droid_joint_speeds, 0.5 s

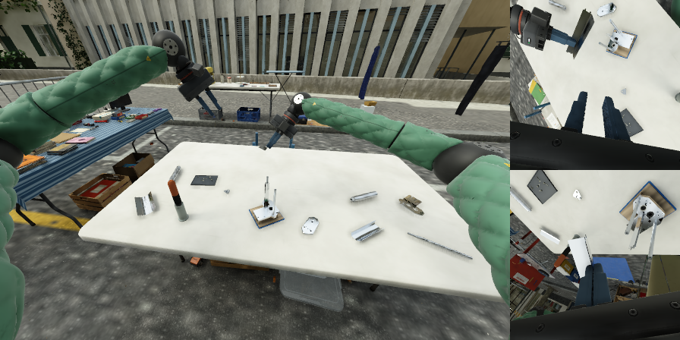R joints 90 27 -82 83 -56 80 63, 821 46 332, -32 55 -77, -23 -83 -50, 0. L joints 96 57 -71 105 -73 83 -90, 767 254 489, 23 -45 -86, -55 67 -50, 24. Torso joints 640. Base. Camera 153 15 658, 82 12 -56, 14 -99 0

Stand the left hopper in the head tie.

[-0.01, -0.12, -0.04, 0.00, 0.33, -0.37, 1.17, 1.00, 0.00, 0.00, 0.00, 0.00, 0.00, 0.00, 0.00, 0.78, 0.000, 0.000, 0.000, 0.000]
